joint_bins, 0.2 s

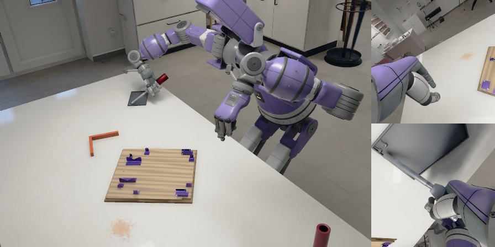R joints 134 95 -126 75 -47 97 -92, 307 -449 74, 13 97 -19, -49 -10 -86, 0, tips 35 64 102, 20 41 65, 5 40 64, -10 38 59. L joints 161 77 -97 119 81 -91 54, 471 331 319, 0 0 -100, -97 -25 0, 5, tips 15 -32 124, 15 -62 125, 7 -44 74, -10 -41 66. Torso joints 335. Base. Camera 1052 1084 983, -43 -72 -55, -84 54 -6

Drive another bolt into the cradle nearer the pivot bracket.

126 128 124 121 143 128 122 0 128 128 128 128 128 128 128 128 128 128 128 128 128 128 128 128 128 128 128 14 128 128 128 128 128 128 128 128 128 128 128 128 128 128 128 128
